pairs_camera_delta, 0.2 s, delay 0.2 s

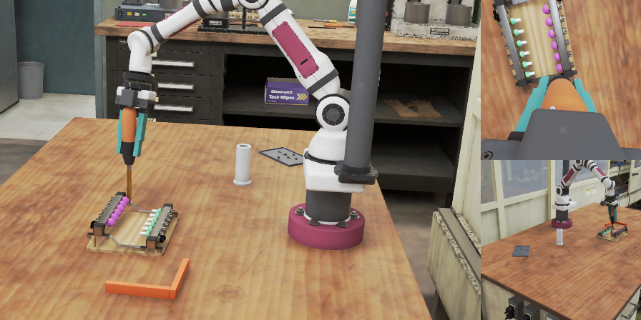R -252 -23 1592, -15 99 7, -92 -16 35, 32. Camera 652, 5 -95 -31

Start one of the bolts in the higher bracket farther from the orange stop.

position x=+0 y=+4 z=+1 rotation rx=-0.1 ry=+0.0 rz=+0.1 grip=-32
